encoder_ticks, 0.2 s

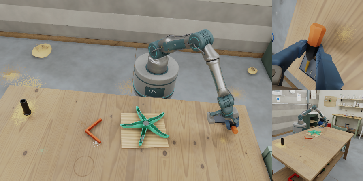R joints -39 46 92 -145 -31 -1, 503 476 45, 1 39 -92, 20 -90 -38, 31. Torso joints 110. Base. Camera 1503 -128 1283, -71 -1 -70, -6 100 6
1606,2573,3093,400,1691,2036,31,110,0,0,2048

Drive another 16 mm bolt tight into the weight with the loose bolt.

1608,2574,3086,396,1678,2039,22,110,0,0,2048
